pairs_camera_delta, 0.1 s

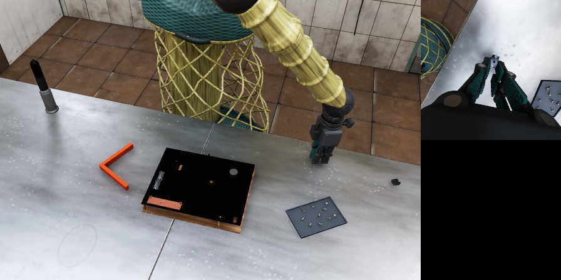R 346 52 1276, -2 69 72, 8 72 -68, 12. Base. Camera 1762, 0 -69 -73

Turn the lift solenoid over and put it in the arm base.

position x=-4 y=-3 z=-4 rotation rx=-0.5 ry=-4.7 rz=+4.5 grip=-12 | base forward=+0 left=+0 turn_left=+0.0
